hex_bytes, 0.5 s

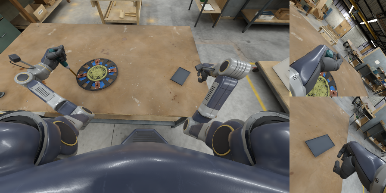R 328 478 360, 0 100 0, 17 0 99, 3, tips 17 33 107, 18 61 108, 6 43 74, -10 40 66, -21 39 60. L -433 375 473, 86 4 51, 50 3 -86, 0, tips 34 -65 102, 20 -41 65, 5 -40 66, -9 -34 61, -22 -33 58. Base. Head 0 64. Camera 1350, 0 90 44, 100 0 0

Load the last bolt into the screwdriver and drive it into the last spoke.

800800800800800800F738008008008008008008008008008008008008008008007EC7F97F480C7EA7F4FFF80080080080080080080080080080A80B7F2800800800800800800800800
